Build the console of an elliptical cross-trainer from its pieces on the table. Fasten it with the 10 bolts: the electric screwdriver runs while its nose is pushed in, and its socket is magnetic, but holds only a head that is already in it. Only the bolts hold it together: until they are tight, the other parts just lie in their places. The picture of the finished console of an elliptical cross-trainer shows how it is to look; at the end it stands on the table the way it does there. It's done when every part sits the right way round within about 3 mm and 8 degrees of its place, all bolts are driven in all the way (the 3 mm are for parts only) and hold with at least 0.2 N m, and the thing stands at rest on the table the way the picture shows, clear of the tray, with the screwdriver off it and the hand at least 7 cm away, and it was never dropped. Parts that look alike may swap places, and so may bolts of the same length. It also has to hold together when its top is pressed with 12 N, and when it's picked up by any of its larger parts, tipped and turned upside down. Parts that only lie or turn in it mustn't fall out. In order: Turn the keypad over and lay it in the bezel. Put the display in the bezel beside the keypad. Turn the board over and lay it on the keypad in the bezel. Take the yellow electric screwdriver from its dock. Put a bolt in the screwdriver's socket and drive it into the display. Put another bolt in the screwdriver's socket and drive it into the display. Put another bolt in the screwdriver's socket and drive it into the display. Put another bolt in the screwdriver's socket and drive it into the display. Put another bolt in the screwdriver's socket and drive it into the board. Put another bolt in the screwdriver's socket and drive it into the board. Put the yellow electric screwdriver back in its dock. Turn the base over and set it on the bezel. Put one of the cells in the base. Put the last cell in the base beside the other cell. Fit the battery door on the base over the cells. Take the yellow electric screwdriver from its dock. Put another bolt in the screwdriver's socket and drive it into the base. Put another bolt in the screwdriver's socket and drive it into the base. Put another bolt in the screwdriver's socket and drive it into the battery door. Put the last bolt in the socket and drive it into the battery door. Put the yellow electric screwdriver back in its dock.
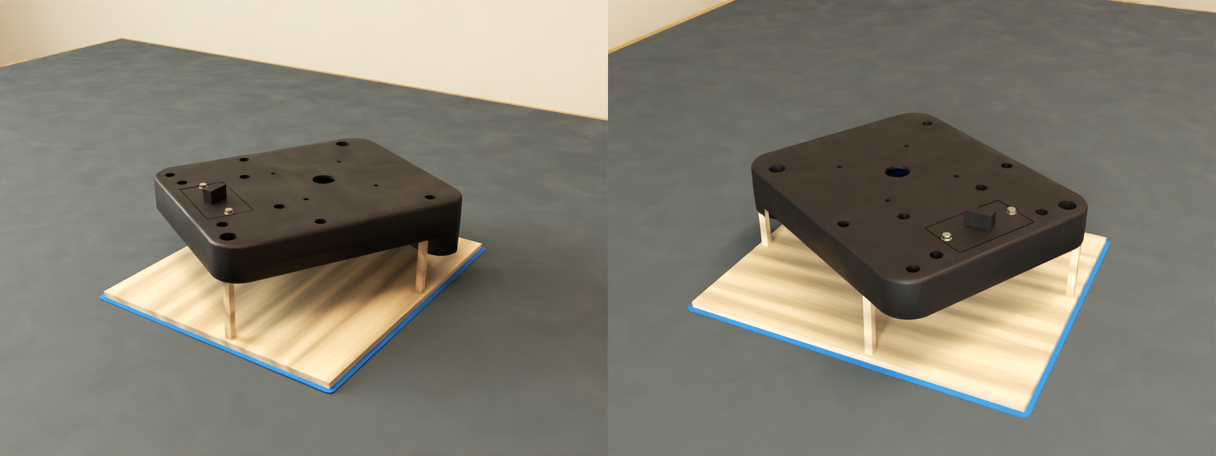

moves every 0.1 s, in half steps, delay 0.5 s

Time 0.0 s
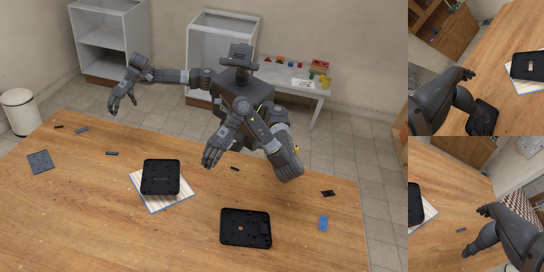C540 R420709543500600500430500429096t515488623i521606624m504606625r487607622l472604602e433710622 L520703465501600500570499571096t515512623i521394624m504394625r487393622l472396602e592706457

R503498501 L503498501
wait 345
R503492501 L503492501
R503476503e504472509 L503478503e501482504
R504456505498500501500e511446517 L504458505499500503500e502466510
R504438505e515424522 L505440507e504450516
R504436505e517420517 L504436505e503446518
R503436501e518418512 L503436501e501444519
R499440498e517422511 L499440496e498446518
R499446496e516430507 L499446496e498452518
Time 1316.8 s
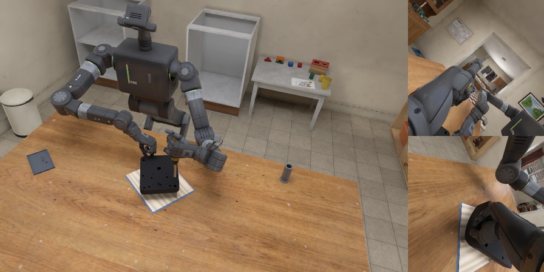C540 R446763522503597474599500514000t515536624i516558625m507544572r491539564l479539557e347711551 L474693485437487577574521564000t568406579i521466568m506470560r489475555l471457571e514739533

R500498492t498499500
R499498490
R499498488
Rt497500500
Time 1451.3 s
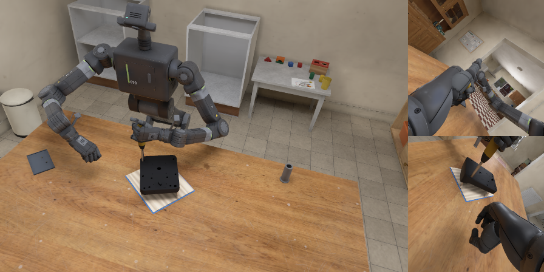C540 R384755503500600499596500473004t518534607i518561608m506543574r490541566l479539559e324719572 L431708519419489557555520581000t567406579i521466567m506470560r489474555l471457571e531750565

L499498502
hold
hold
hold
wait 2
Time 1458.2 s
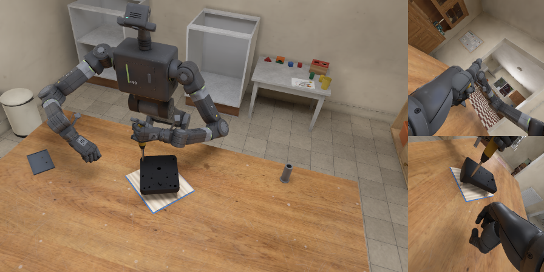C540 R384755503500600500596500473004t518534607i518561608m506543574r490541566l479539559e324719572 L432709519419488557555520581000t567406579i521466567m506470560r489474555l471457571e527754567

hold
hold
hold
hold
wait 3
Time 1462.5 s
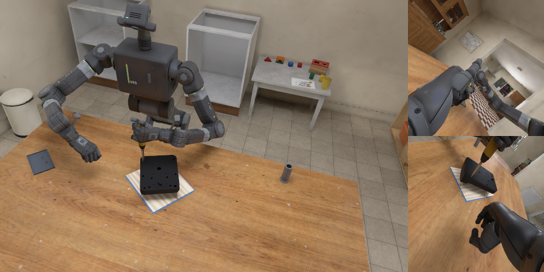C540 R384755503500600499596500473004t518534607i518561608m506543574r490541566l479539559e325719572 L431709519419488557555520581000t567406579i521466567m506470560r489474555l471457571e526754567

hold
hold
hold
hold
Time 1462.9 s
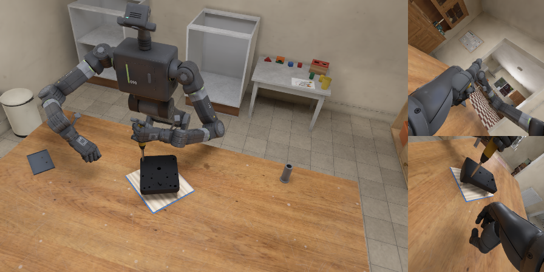C540 R384755503500600499596500473004t518534607i518561608m506543574r490541566l479539559e325719572 L431709519419489557555520581000t567406579i521466567m506470560r489474555l471457571e527754567

hold
L499498504
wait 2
L499498502
L500498500
hold
L502500499
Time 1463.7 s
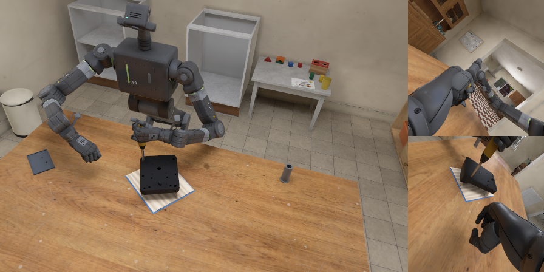C540 R384755503500600499596500473004t518534607i518561608m506543574r490541566l479539559e325719572 L431709519419488557555520581000t567406579i521466567m506470560r489474555l471457571e527754568

L501498502
L501498504
L499498504
L499498504
L499498502
hold
L502496499
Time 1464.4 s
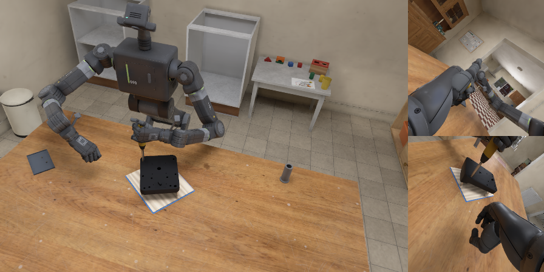C540 R384755503500600499596500473004t518534607i518561608m506543574r490541566l479539559e324719572 L431709519419488557555520581000t567406579i521466567m506470560r489474555l471457571e527754568

hold
L501498502
hold
hold
hold
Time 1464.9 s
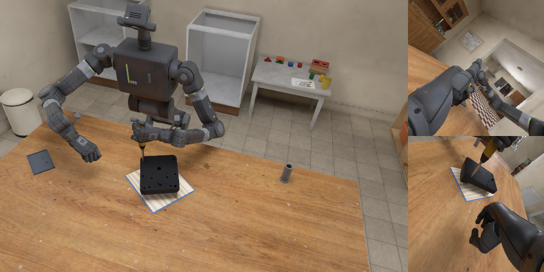C540 R384755503500600499596500473004t518534607i518561608m506543574r490541566l479539559e325719572 L431709519419489557555520581000t567406579i521466567m506470560r489474555l471457571e527754568

hold
hold
Le477514507
hold
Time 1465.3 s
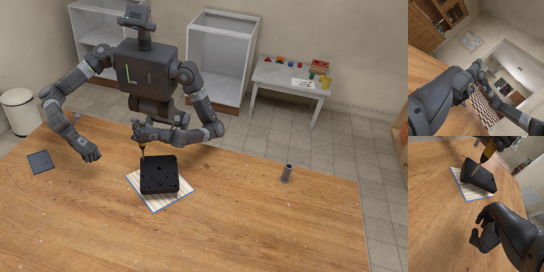C540 R384755503500600500596500473004t518534607i518561608m506543574r490541566l479539559e325719572 L432709519419488557555520581000t567406579i521466567m506470560r489474555l471457571e526754568

L499498502
L499500502
hold
L501502502
L501502502
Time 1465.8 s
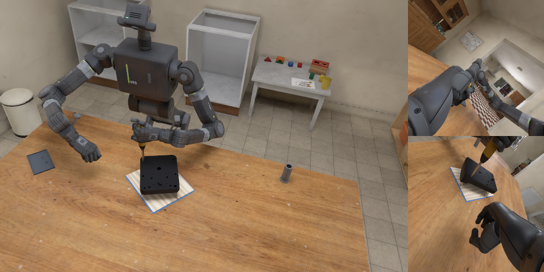C540 R384755503500600500596500473004t518534607i518561608m506543574r490541566l479539559e325719572 L432709519419488557555520581000t567406579i521466567m506470560r489474555l471457571e523756569

L501502502
L501502502
hold
L501502502
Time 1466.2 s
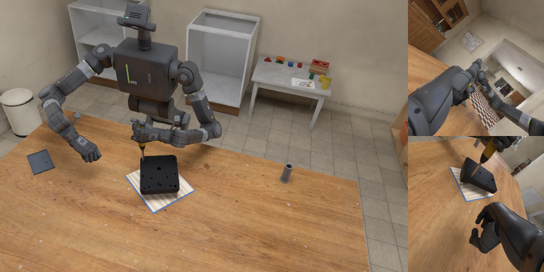C540 R384755503500600499596500473004t518534607i518561608m506543574r490541566l479539559e324719572 L431710519419488557555520581000t567406579i521466567m506470560r489474555l471457571e523756569

hold
L499502502
hold
L499500502
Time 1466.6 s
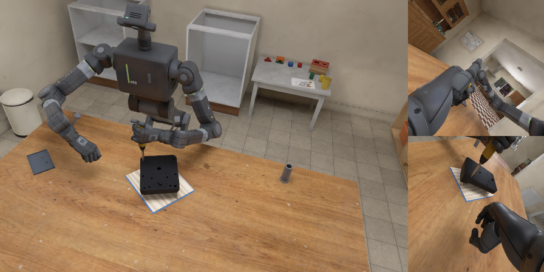C540 R384755503500600499596500473004t518534607i518561608m506543574r490541566l479539559e324719572 L432711519419488557555520581000t567406579i521466567m506470560r489474555l471457571e523756570

L501496502
hold
hold
hold
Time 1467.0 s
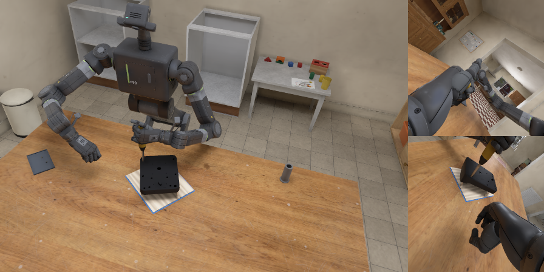C540 R384755503500600499596500473004t518534607i518561608m506543574r490541566l479539559e324719572 L432711519419488557555520581000t567406579i521466567m506470560r489474555l471457571e523756570

hold
hold
hold
hold
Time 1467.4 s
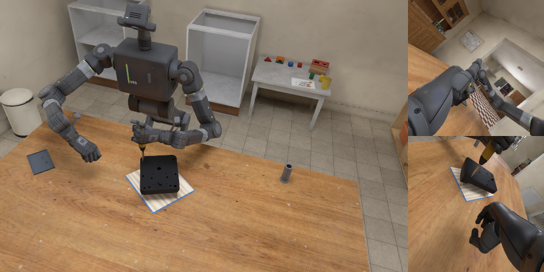C540 R384755503500600500596500473004t518534607i518561608m506543574r490541566l479539559e324719572 L432711519419488557555520581000t567406579i521466567m506470560r489474555l471457571e523756570

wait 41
L499498502
L499500502
hold
L501500502
hold
hold
L501498502
hold
hold
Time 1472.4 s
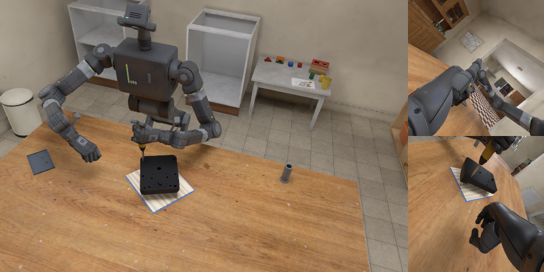C540 R384755503500600499596500473004t518534607i518561608m506543574r490541566l479539559e325719572 L431711519419489557555520581000t567406579i521466567m506470560r489474555l471457571e523756570

hold
hold
hold
Le492504502
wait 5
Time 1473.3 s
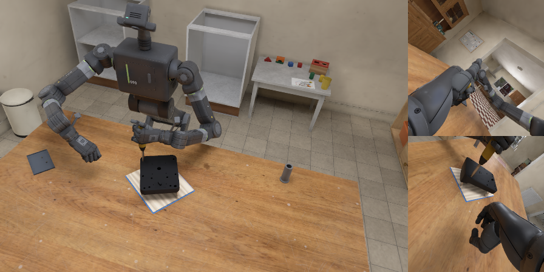C540 R384755503500600499596500473004t518534607i518561608m506543574r490541566l479539559e324719572 L432711519419489557555520581000t567406579i521466567m506470560r489474555l471457571e523756570

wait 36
L498498501499500498500
L496498501499500496500
hold
L499498502497500497500
L501498502496500499500
L501496502496500501500
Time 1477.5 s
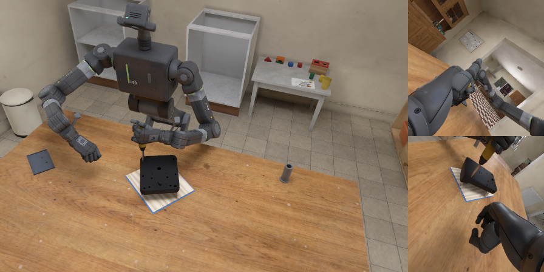C540 R384755503500600499596500473004t518534607i518561608m506543574r490541566l479539559e324719572 L432711519419489557555520581000t567406579i521466567m506470560r489474555l471457571e522757570

L502496501499500502500
hold
L502498501
L500498500
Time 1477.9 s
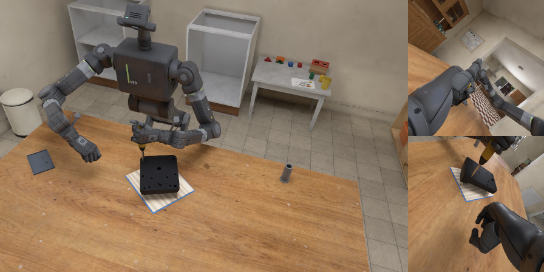C540 R384755503500600499596500473004t518534607i518561608m506543574r490541566l479539559e324719572 L431711519419490558555520581000t567406579i521466567m506470560r489474555l471457571e522756570

L498500501499500498500
L496500501499500496500
L499498502
hold
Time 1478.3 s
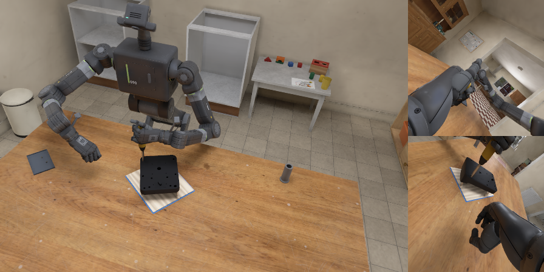C540 R384755503500600499596500473004t518534607i518561608m506543574r490541566l479539559e325719572 L431711519419489557555520581000t567406579i521466567m506470560r489474555l471457571e522757570

hold
L502498499500500500500
hold
hold
hold
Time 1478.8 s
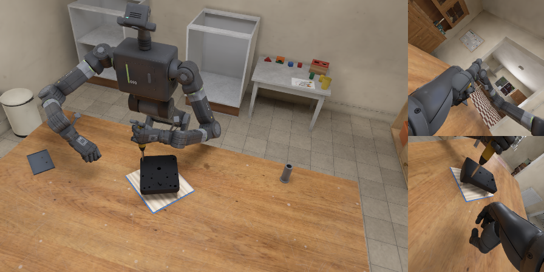C540 R384755503500600499596500473004t518534607i518561608m506543574r490541566l479539559e324719572 L431711519419490557555520581000t567406579i521466567m506470560r489474555l471457571e522756570

hold
hold
hold
hold
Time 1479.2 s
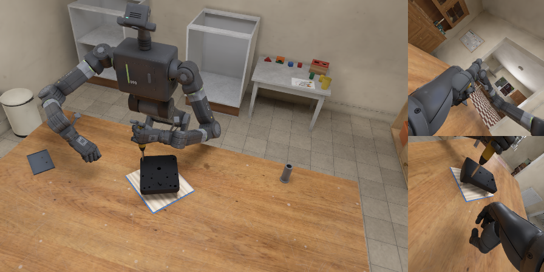C540 R384755503500600499596500473004t518534607i518561608m506543574r490541566l479539559e324719572 L431711519419489557555519581000t567406579i521466567m506470560r489474555l471457571e522757570

hold
hold
Le485508504
hold
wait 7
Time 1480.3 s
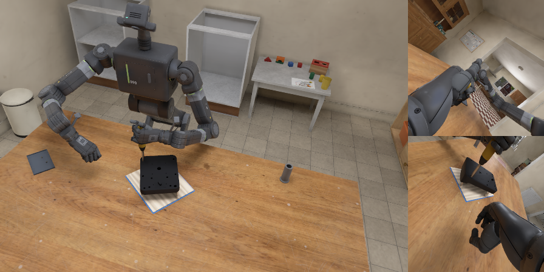C540 R384755503500600499596500473004t518534607i518561608m506543574r490541566l479539559e325719572 L431711519419490557555519581000t567406579i521466567m506470560r489474555l471457571e520758571

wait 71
L501500502
L501502502
L501504502
L500506500
hold
hold
L500504500
hold
hold
L502504499
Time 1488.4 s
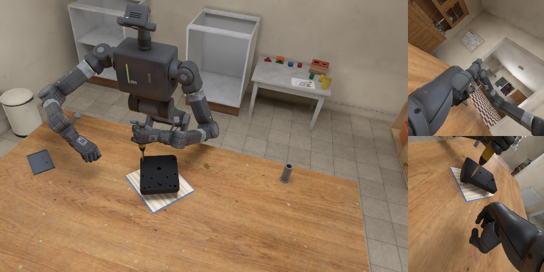C540 R384754503500600499596500473004t518534607i518561608m506543574r490541566l479539559e325719572 L431712519419490557555520581000t567406579i521466567m506470560r489474555l471457571e520758571

L502506499
hold
hold
L500504500
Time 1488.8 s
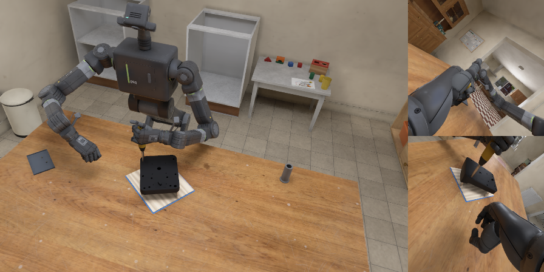C540 R384755503500600499596500473004t518534607i518561608m506543574r490541566l479539559e325719572 L431712519419490557555520581000t567406579i521466567m506470560r489474555l471457571e520758571

hold
L500506500
hold
hold
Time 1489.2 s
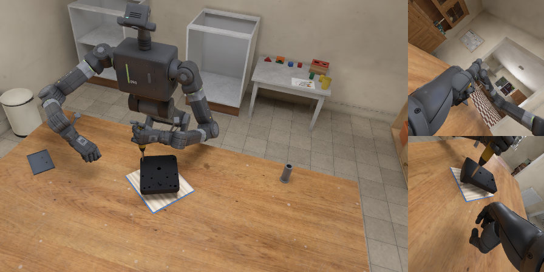C540 R384754503500600499596500473004t518534607i518561608m506543574r490541566l479539559e325719572 L431712519419490557555520581000t567406579i521466567m506470560r489474555l471457571e520758571

hold
hold
hold
L502506499
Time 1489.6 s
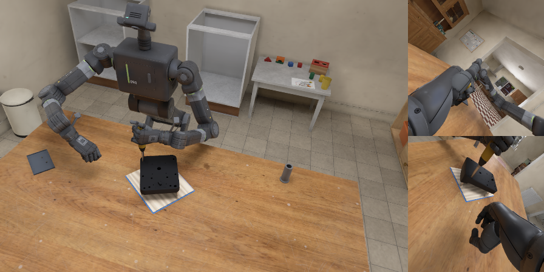C540 R384754503500600499596500473004t518534607i518561608m506543574r490541566l479539559e325719572 L431713519419490557555520581000t567406579i521466567m506470560r489474555l471457571e520758571

hold
hold
hold
hold
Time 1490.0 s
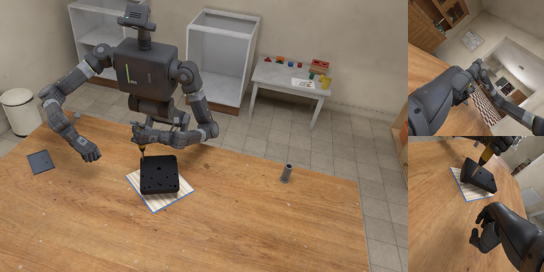C540 R384754503500600499596500473004t518534607i518561608m506543574r490541566l479539559e325719572 L431713519419490557555520581000t567406579i521466567m506470560r489474555l471457571e520758571

hold
hold
hold
hold
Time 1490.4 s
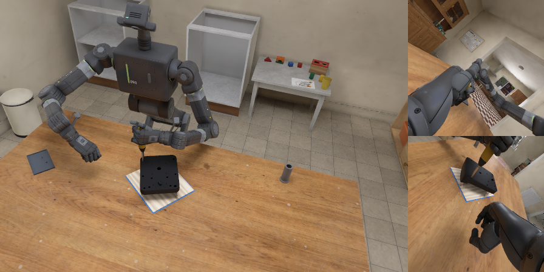C540 R384754503500600499596500473004t518534607i518561608m506543574r490541566l479539559e325719572 L431713519419490557555520581000t567406579i521466567m506470560r489474555l471457571e520758571

L500506500
hold
hold
hold
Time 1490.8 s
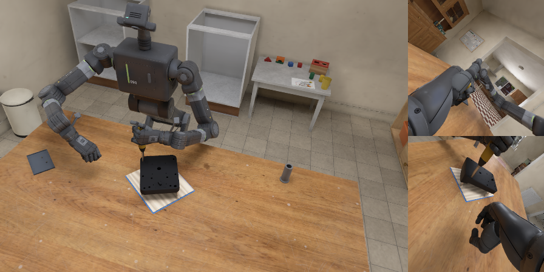C540 R384754503500600499596500473004t518534607i518561608m506543574r490541566l479539559e325719572 L431713519419490557555520581000t567406579i521466567m506470560r489474555l471457571e520758571

hold
L502506499
hold
hold
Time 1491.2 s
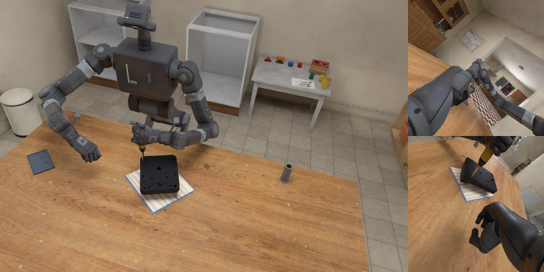C540 R384754503500600499596500473004t518534607i518561608m506543574r490541566l479539559e325719572 L431713519419490557555520581000t567406579i521466567m506470560r489474555l471457571e520758571

hold
hold
hold
L500506500
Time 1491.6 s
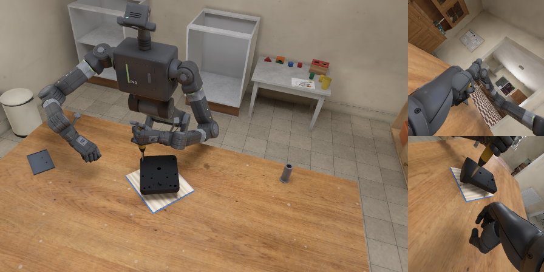C540 R384754503500600499596500473004t518534607i518561608m506543574r490541566l479539559e325719572 L431713519419490557555520581000t567406579i521466567m506470560r489474555l471457571e520758572

hold
hold
hold
hold
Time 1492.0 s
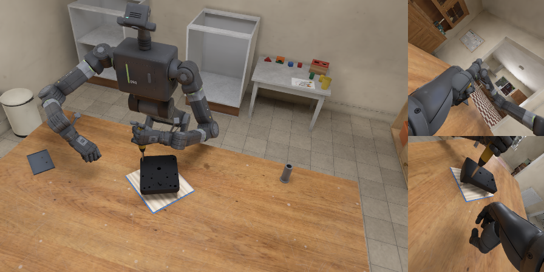C540 R384754503500600499596500473004t518534607i518561608m506543574r490541566l479539559e325719572 L431713519418490557554520581000t567406579i521466567m506470560r489474556l471457572e520758572

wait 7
Le486508508
hold
hold
hold
hold
hold
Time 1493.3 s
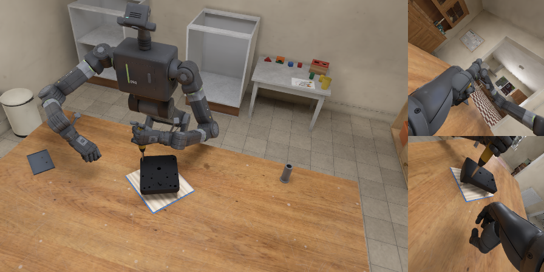C540 R384754503500600499596500473004t518534607i518561608m506543574r490541566l479539559e325719572 L431714519419491557555520581000t567406579i521466567m506470560r489474556l471457572e519758572

hold
hold
hold
hold
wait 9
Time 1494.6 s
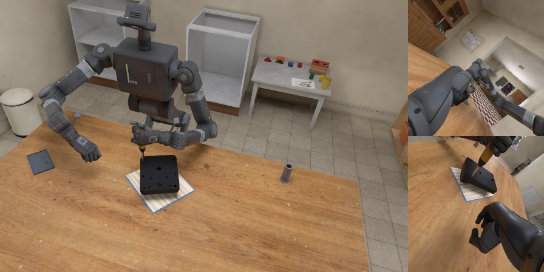C540 R384754503500600499596500473004t518534607i518561608m506543574r490541566l479539559e325719572 L431714519419491557555520581000t567406579i521466567m506470560r489474555l471457572e518759572

hold
hold
hold
hold
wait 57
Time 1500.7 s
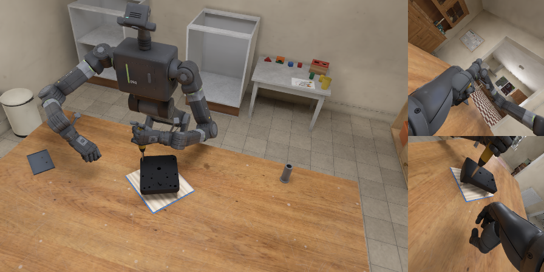C540 R384754503500600499596500473004t518534607i518561608m506543574r490541566l479539559e325719572 L431714519419491557555520581000t567406579i521466567m506470560r489474555l471457572e518759572

hold
hold
hold
hold
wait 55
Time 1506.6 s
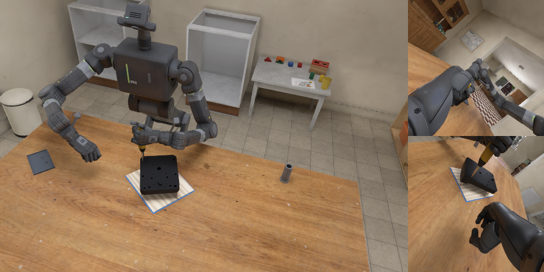C540 R384754503500600499596500473004t518534607i518561608m506543574r490541566l479539559e325719572 L431714519419491557555520581000t567406579i521466567m506470560r489474555l471457572e518759572

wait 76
L502480499
L501440498
L502414499
L502408501
R490500507500498500500 L501430504
R470504513500492500500 L501450504
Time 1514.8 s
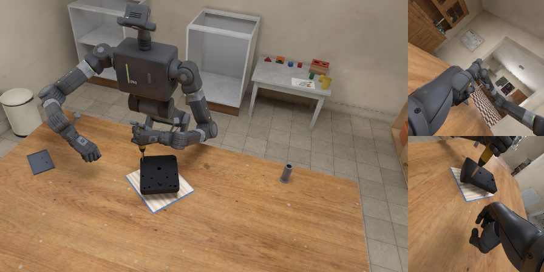C540 R384754503500600499596500473004t518534607i518561608m506543574r490541566l479539559e325719572 L431713519419491557555520581000t567406579i521466567m506470560r489474555l471457572e519758572

R443510521500486500500 L499466504
R420514527500482500500 L499474502
R403518532500478500500 L499482502
R395516535500476500500
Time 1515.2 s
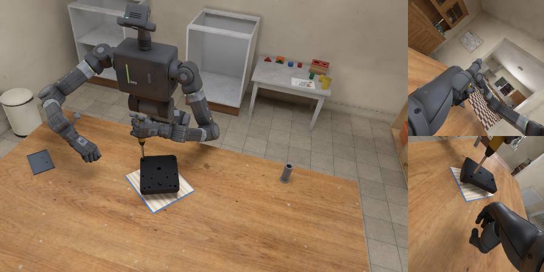C540 R384755503500600499596500473004t518534607i518561608m506543574r490541566l479539559e324719573 L431699519419490557555519581000t567406579i521466567m506470560r489474555l471457571e521755562

R392514536500474500500
R390514536500474500500
R387514535500474500500
R389514534502474499500
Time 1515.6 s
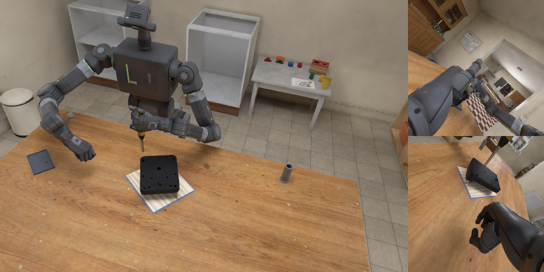C540 R373757506500600499598500482004t518534607i518561608m506543574r490541566l479539559e320718579 L431693519419489557555519581000t567406579i521466567m506470560r489474555l471457571e522753559

R394514535501474502500e484480511
R392518536501472502500
R394518535501474502500
R401516533500476500500
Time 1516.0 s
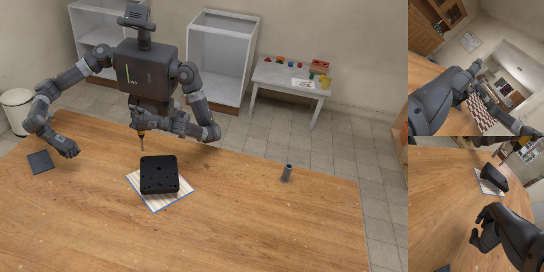C540 R351760513500600499600500500004t518534607i518561608m506543574r490541566l479539559e315717585 L431692519419489557555519581000t567406579i521466567m506470560r489474555l471457571e522753559

R419518528501480502500
R438526522501484502500
R462532513501490502500
R483534507
